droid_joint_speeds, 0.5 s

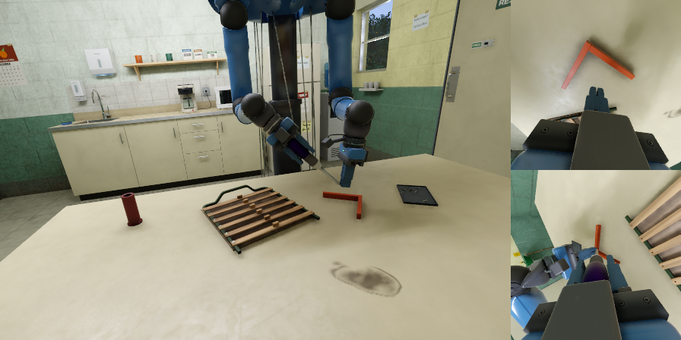R joints -9 3 99 40 -82 17, 497 -3 192, 19 68 -71, -4 -72 -70, 40. L joints -8 9 84 8 -92 98, 489 127 86, 1 -15 -99, 100 1 1, 2. Torso joints 774. Base. Camera 1224 -130 412, -94 -4 -33, -2 100 -8

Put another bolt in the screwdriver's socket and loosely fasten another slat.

[-0.05, 0.04, 0.01, -0.15, -0.10, 0.80, 0.68, 0.00, 0.00, -0.01, 0.00, 0.01, 0.00, 1.00, 0.000, 0.000, 0.000, 0.000]
